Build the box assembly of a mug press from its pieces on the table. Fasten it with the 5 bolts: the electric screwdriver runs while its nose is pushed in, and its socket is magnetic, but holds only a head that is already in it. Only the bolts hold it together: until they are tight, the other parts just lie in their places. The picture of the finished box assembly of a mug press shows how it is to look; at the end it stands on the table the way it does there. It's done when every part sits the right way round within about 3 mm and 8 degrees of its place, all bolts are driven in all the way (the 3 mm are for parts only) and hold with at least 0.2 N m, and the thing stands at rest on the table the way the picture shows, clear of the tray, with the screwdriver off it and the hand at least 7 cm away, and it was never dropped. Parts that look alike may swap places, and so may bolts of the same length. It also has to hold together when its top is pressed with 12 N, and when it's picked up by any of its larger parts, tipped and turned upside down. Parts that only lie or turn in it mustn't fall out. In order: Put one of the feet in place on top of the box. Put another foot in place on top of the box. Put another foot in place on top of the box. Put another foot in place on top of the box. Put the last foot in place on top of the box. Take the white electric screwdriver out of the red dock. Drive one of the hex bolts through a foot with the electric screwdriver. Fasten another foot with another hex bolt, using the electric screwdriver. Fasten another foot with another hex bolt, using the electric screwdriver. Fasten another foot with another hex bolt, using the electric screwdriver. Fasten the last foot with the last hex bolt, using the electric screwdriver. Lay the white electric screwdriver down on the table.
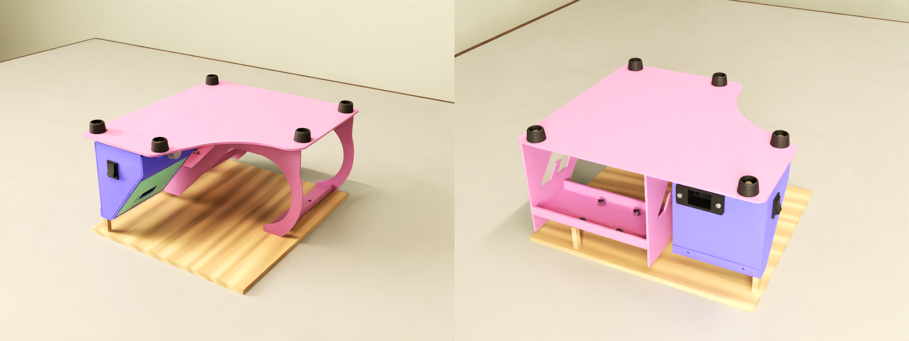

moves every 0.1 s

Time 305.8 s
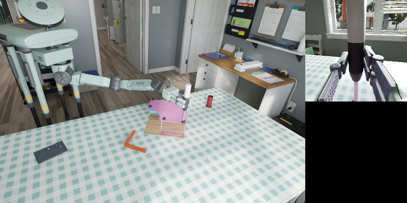C532 R548627462557498418418500443030e439651559

hold
hold
hold
hold
hold
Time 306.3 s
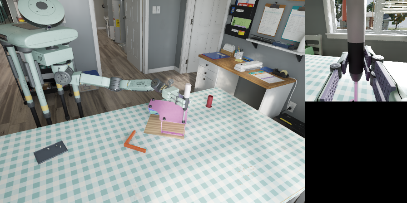C532 R548627462557498418418499443030e439651559

hold
hold
hold
hold
R501504500
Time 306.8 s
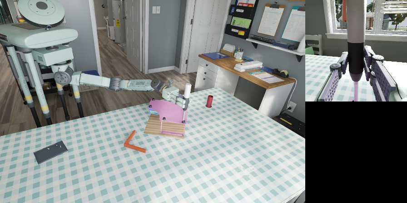C532 R548627462557498418418499443030e439651559

R501500500
R501496500
R501492500
R500487501
R500484501
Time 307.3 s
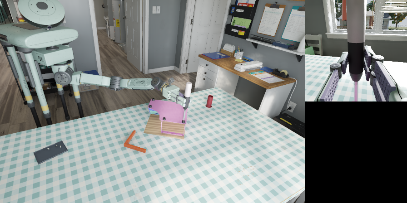C532 R548624462557499418418500443030e439648559

R500488501
R501494500
R500498500
hold
hold
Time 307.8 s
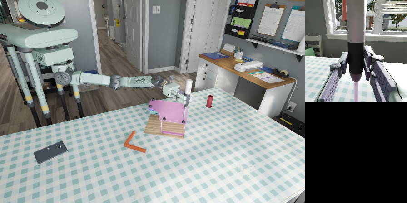C532 R548621462557499418418500443030e439647559

R500499500
hold
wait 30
R500501501
R500505501
R500507501
